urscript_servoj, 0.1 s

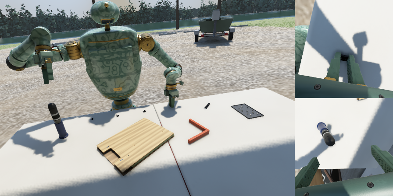R joints 87 67 -50 133 129 -129 -18, 439 -290 323, 42 0 -91, 75 56 35, 110. L joints -2 44 -2 129 92 -132 -4, 323 341 16, 0 0 -100, 99 17 0, 15. Torso joints 280. Base. Camera 1225 80 534, -89 10 -44, 16 98 -9
servoj([1.5231, 1.1638, -0.8692, 2.3150, 2.2568, -2.2550, -0.3130]) # right
rq_move(0) # right
servoj([-0.0433, 0.7694, -0.0426, 2.2489, 1.6008, -2.2957, -0.0728]) # left
rq_move(219) # left
set_torso([0.280])
set_base([0.000, 0.000, 0.0000])

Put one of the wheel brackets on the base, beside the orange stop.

servoj([-0.0103, 0.8030, -0.0540, 2.2669, 1.6679, -2.3297, 0.0146]) # left
rq_move(255) # left
set_base([0.000, 0.000, -0.0001])
